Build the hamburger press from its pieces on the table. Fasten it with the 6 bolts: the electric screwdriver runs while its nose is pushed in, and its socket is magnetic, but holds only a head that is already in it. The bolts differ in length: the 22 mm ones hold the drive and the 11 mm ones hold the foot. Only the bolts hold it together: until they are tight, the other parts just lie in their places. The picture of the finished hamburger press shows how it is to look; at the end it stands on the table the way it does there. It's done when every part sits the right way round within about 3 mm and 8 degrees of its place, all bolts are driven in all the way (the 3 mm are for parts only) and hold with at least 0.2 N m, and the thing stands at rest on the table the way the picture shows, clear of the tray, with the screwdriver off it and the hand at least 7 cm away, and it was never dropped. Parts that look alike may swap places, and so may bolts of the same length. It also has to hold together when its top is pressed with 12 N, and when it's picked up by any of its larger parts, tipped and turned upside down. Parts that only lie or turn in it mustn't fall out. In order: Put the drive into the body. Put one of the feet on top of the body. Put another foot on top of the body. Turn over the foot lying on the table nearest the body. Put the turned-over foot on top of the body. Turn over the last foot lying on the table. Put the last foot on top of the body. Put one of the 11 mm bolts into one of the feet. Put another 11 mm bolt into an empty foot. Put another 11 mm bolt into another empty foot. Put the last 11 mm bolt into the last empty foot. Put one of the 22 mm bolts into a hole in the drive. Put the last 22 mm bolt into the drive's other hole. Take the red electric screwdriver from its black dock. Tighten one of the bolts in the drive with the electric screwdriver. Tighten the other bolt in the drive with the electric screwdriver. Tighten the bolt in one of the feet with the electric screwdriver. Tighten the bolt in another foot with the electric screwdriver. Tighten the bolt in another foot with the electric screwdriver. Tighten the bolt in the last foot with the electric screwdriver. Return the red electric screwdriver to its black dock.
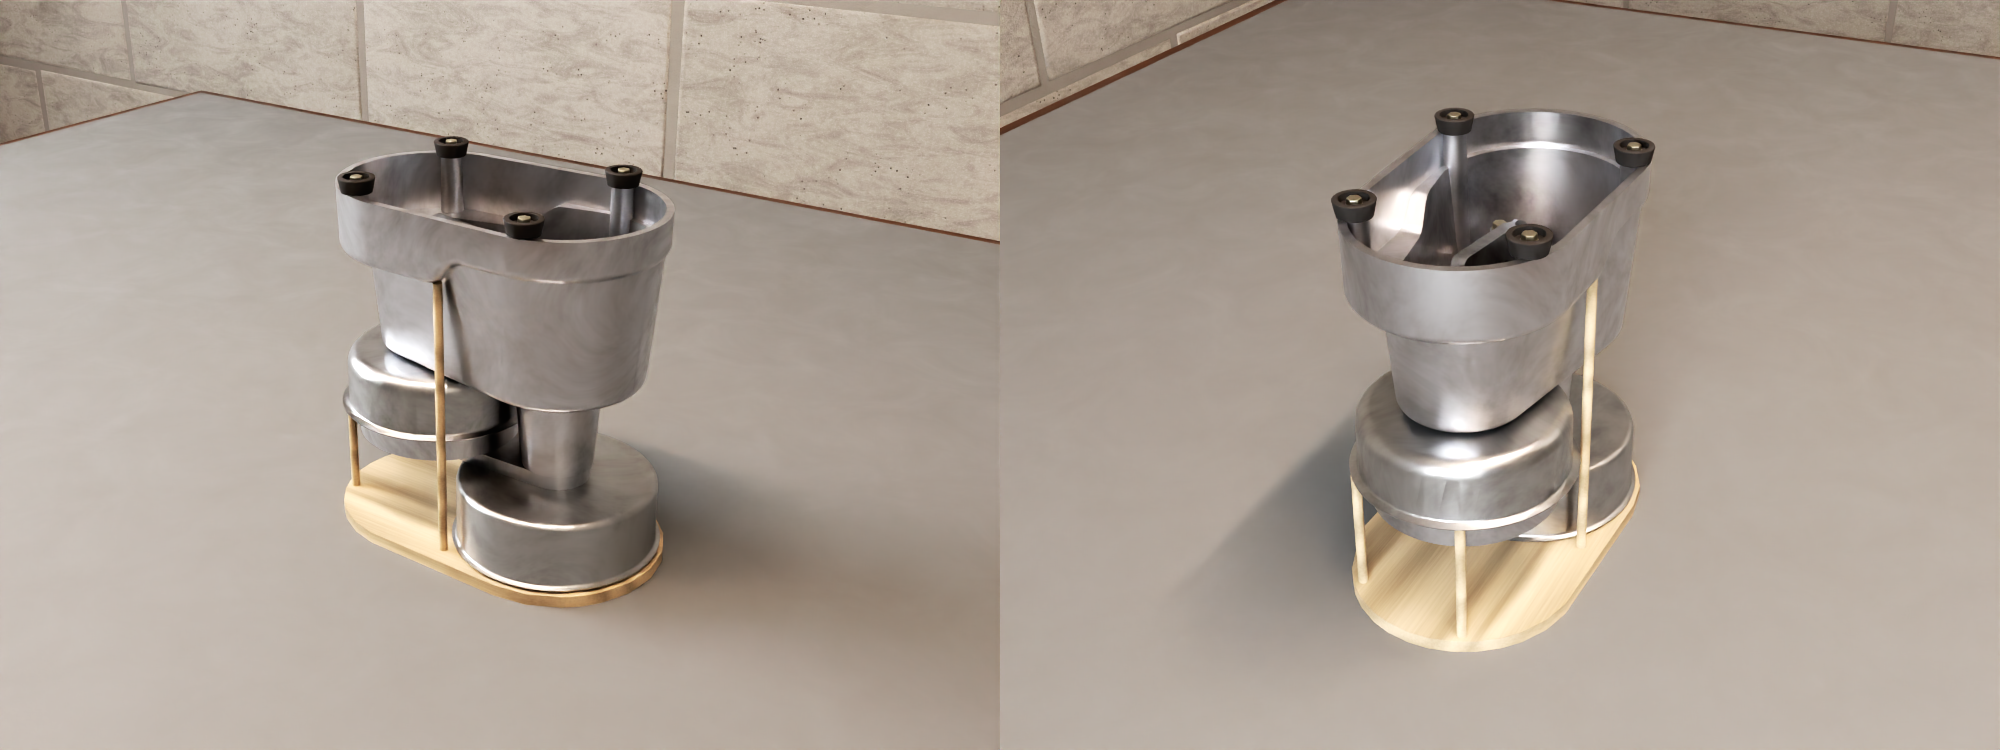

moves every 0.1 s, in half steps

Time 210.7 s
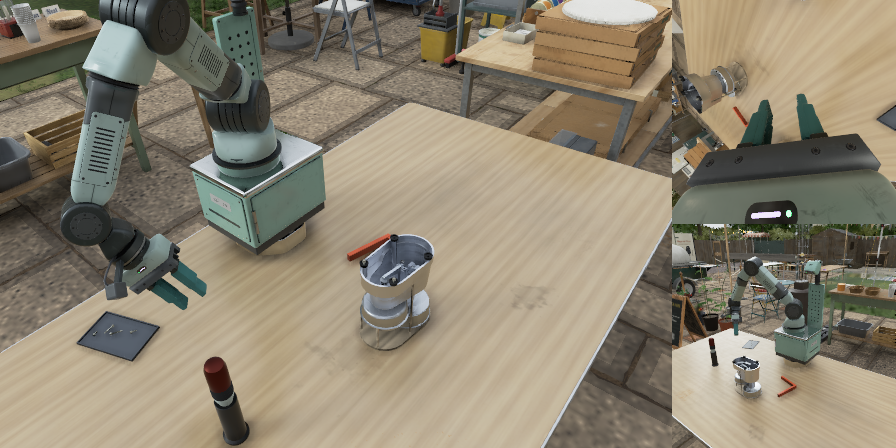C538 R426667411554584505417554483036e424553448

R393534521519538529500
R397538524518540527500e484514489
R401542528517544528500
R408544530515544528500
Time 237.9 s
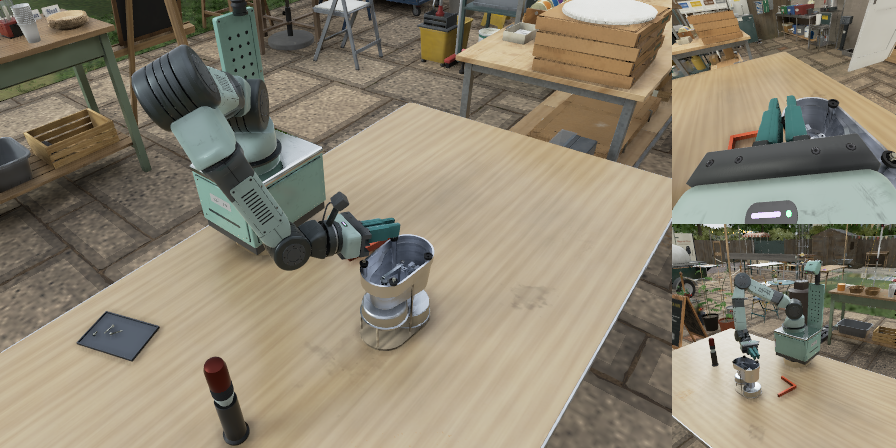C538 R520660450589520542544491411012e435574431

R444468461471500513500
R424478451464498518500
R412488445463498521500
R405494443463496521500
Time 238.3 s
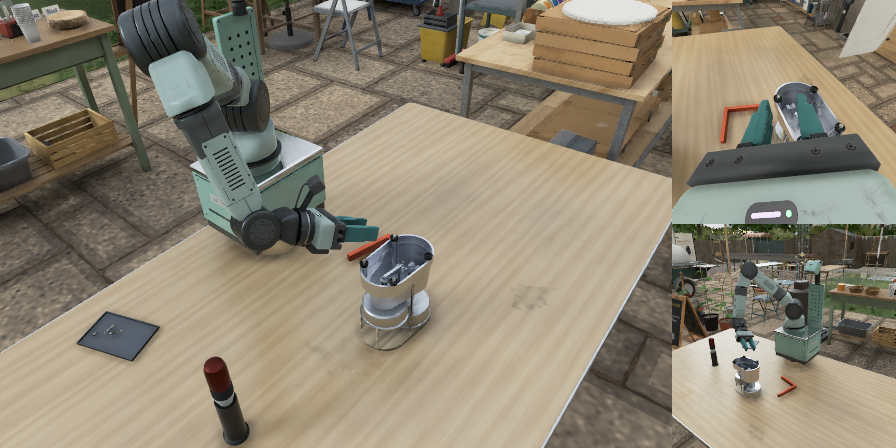C538 R507656442586537536546478414036e431558443

R403498449465494520500
R404502451469494518500
R402506451470494517500
R399508455472494517500
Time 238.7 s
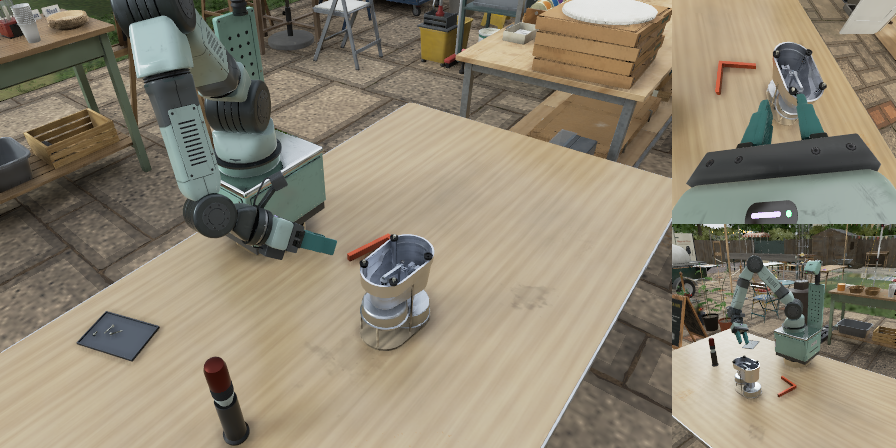C538 R484655429577558527554463424036e427550452

R396510458474494516500
R397512464477492517500
R397514469479492516500
R393516471479492516500
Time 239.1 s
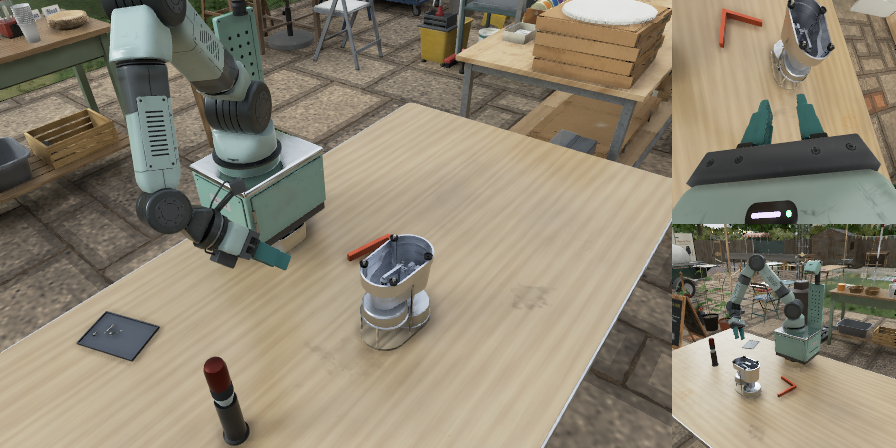C538 R463658422569570519562457434036e422548455

R390516474479492518500e468498512
R392518478479492518500
R391520480479492518500
R391522485479490518500
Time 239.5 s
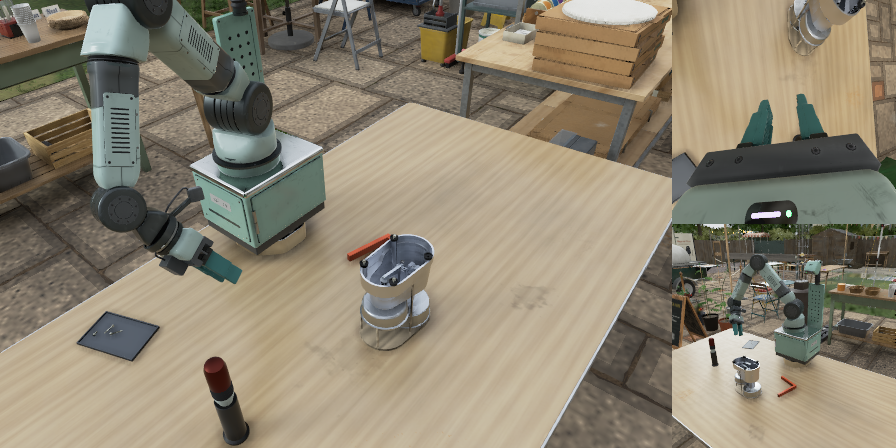C538 R440661417559580511571456445036e416548457

R390522489481490517500
R391524496481490517500
R392528497482490519500
R395528500482490519500
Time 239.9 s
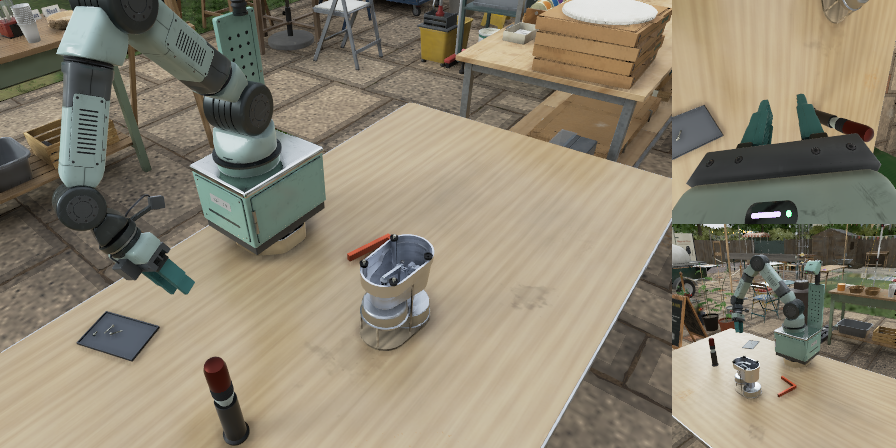C538 R417666416547588504580459456036e409550458

R392530504483490521500
R391532506483490521500
R393536510481488521500
R394538512482488523500
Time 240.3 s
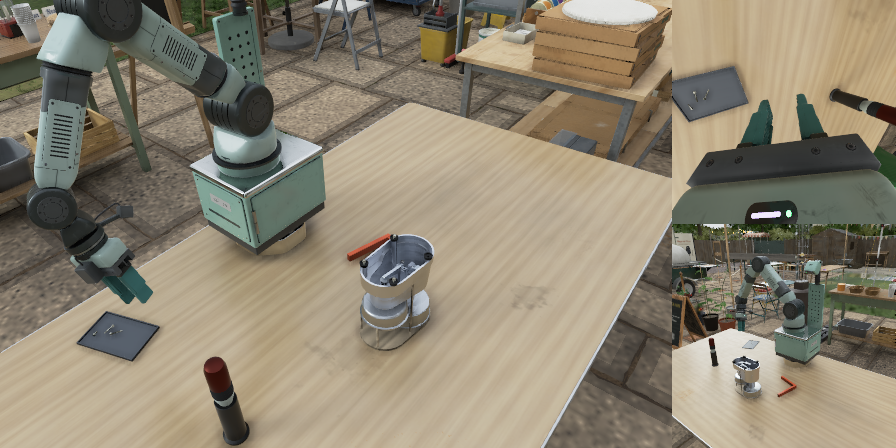C538 R394673417534594495588466468036e401552460

R397544515483486525500
R399548518483486527500
R405552522483486527500
R410556524482484530500
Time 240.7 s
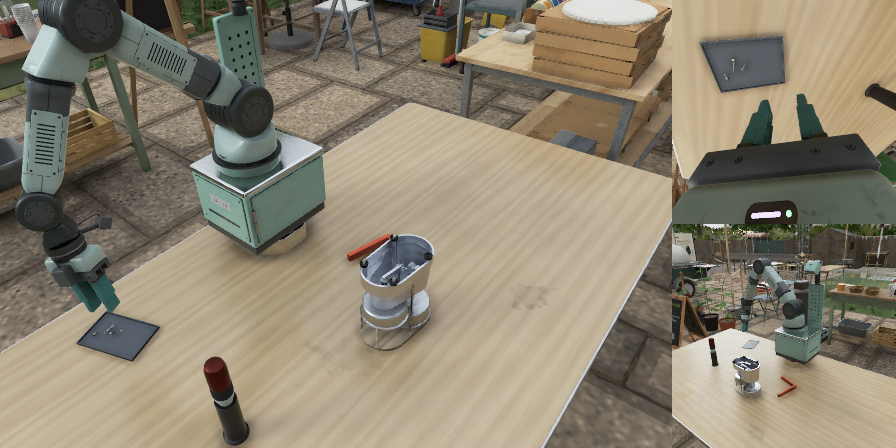C538 R375681420520597487595478479036e391557462

R415568526484484529500
R427572523487486525500
R444572518489490520500
R463568514493494514500
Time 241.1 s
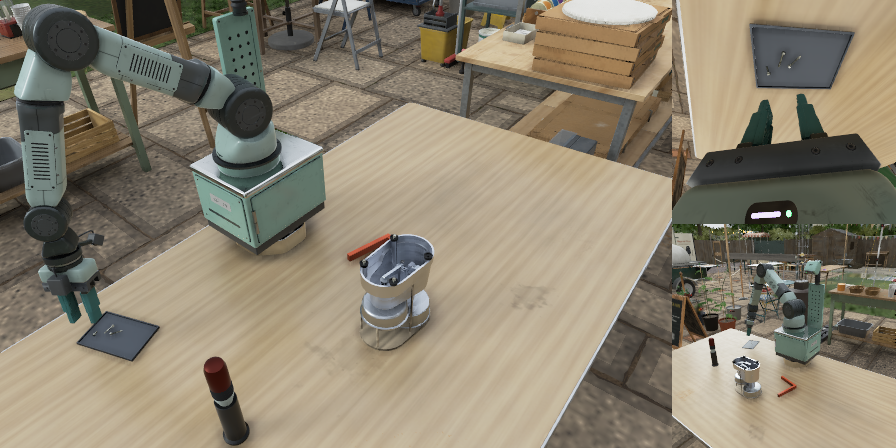C538 R357697426502597478600496492036e377567467

R479556507495496509500
R490540502
R496524502
hold
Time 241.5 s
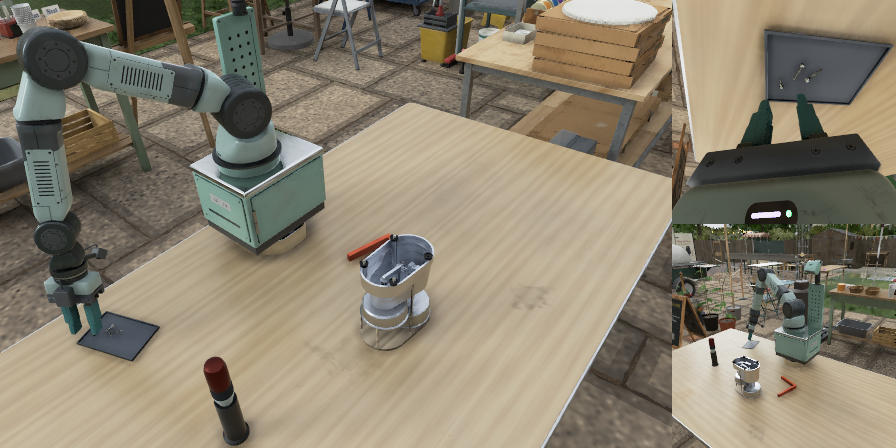C538 R354707427499597476600500494036e371574468

hold
R502500499
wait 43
R500502500500500500477
R500512500500502500500
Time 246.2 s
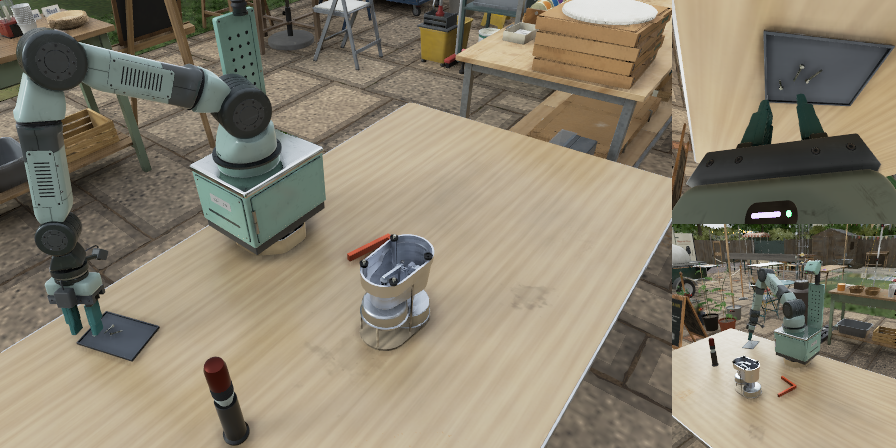C538 R354707427499597476600500494036e371574468

R498520501
R498522501500502500500
R497518499
R499514498
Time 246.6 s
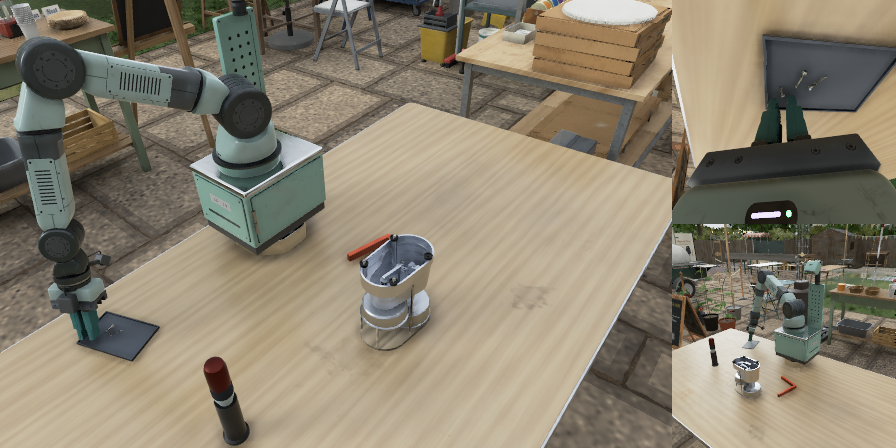C538 R354711427498597476600500493013e369578467

R500512500
R500508500
R500506500
R500504500
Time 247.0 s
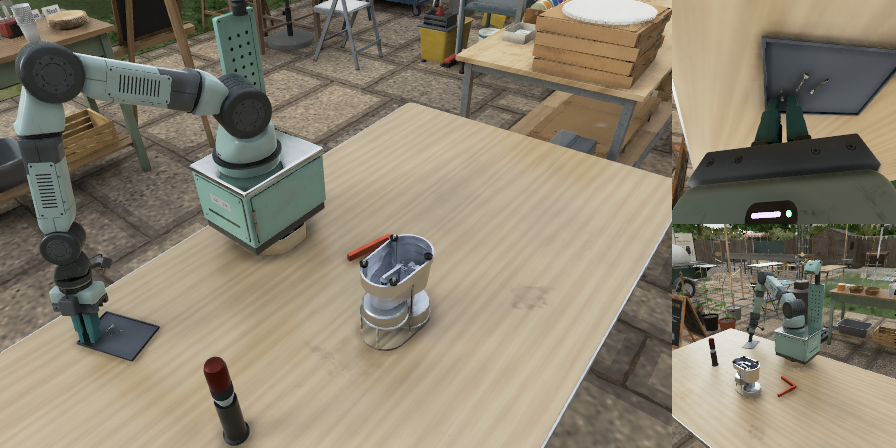C538 R354713427498597476600500493013e368580467

R500504500
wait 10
R500502500500500500487
hold
hold
